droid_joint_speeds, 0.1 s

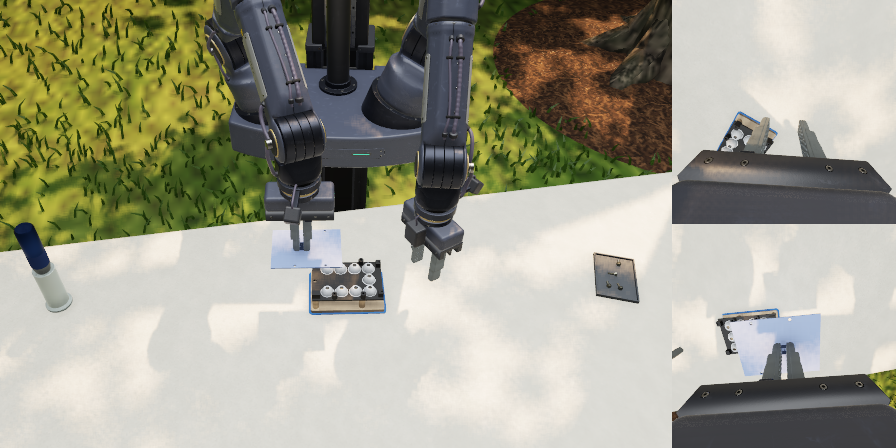R joints -35 49 -19 90 -6 50 22, 487 -38 152, 0 -1 -100, 7 -100 1, 7. L joints -24 46 -30 100 2 38 -56, 481 182 102, 1 0 -100, 84 55 0, 40. Torso joints 528. Base. Camera 1233 56 920, -72 -3 -69, -5 100 0

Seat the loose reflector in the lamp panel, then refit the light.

[-0.20, 0.39, 0.09, -0.41, 0.08, 0.11, 0.28, 1.00, 0.38, -0.21, -0.14, 0.03, -0.08, 0.02, -0.15, 0.63, 0.001, 0.000, 0.000, 0.00]
